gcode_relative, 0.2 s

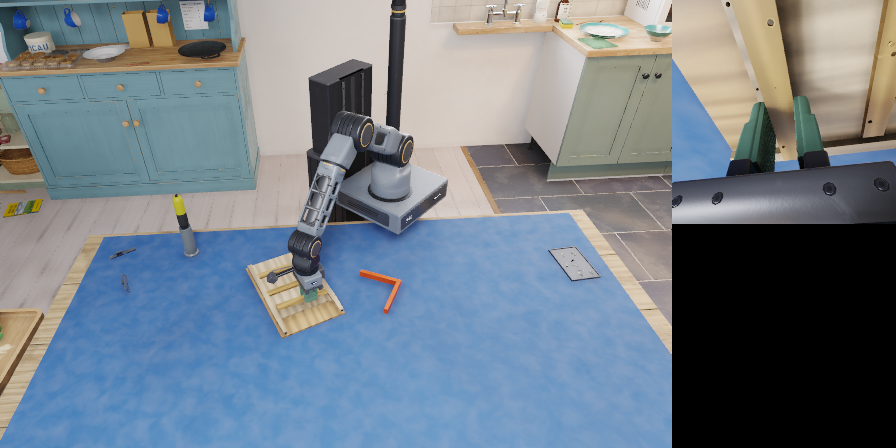R 150 -506 46, 0 0 -100, -93 37 0, 20. Base. Camera 910 -1187 1085, -54 58 -61, 74 67 -3

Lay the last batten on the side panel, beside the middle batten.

G91 G1 X0.1 Y1.0 Z-2.1 A0.0 B0.0 C0.0 S0.0
